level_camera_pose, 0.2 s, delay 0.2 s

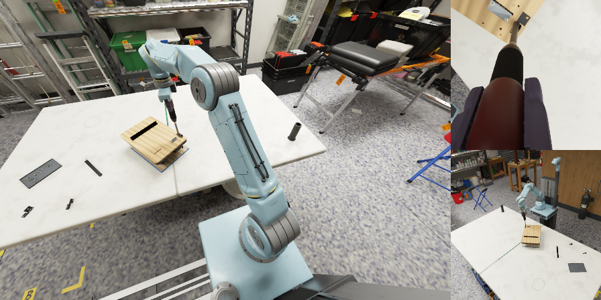R -246 399 579, 1 100 -6, -20 6 98, 34. Base. Camera 673, 0 78 62, 100 0 0
R438600395501600494480506598034 B500500500

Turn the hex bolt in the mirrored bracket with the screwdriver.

R438600395503600495479506598024
